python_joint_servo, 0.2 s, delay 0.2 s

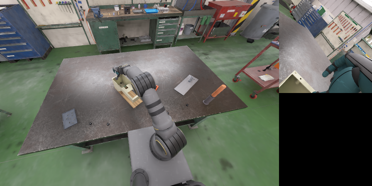R joints -22 48 -11 75 92 17 -93, 674 226 922, 30 17 -94, 81 47 34, 22, tips 13 15 104, 13 63 106, 5 36 62. Torso joints 529. Base. Camera 12 145 1492, 58 -12 -81, -20 -98 0
arm.servo_j([-0.391, 0.846, -0.189, 1.304, 1.611, 0.293, -1.632])
arm.gripper.move(0.022)
arm.move_thumb(0.013, 0.015, 0.104)
arm.move_index(0.013, 0.063, 0.106)
arm.move_middle(0.005, 0.036, 0.062)
torso.move(0.529)
base.move(0.000, 0.000, 0.000)

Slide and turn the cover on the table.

arm.servo_j([-0.362, 0.915, -0.145, 1.302, 1.836, 0.280, -1.883])
arm.move_index(0.013, 0.064, 0.105)
